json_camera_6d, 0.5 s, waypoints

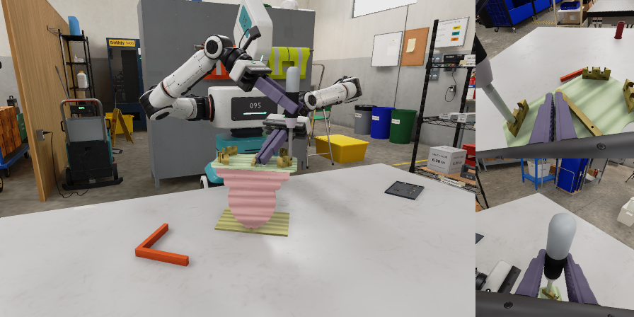R 139 -127 735, 73 64 -23, -48 25 -84, 32. L 65 -1 793, -54 66 -52, -78 -17 60, 4. Base. Camera 409, 0 -96 -27
{"right": {"position": [0.139, -0.127, 0.735], "rotation": [0.485, -0.727, -0.487, -0.477, 0.247, -0.844], "gripper": 0.032}, "left": {"position": [0.065, -0.001, 0.793], "rotation": [-0.308, -0.736, -0.603, -0.781, -0.166, 0.601], "gripper": 0.004}, "base": [0.000, 0.000, 0.000]}

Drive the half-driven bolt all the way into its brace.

{"right": {"position": [0.139, -0.117, 0.737], "rotation": [0.489, -0.721, -0.491, -0.479, 0.249, -0.842], "gripper": 0.000}, "left": {"position": [0.065, 0.005, 0.795], "rotation": [-0.313, -0.727, -0.611, -0.781, -0.169, 0.601], "gripper": 0.007}, "base": [0.000, 0.000, 0.000]}
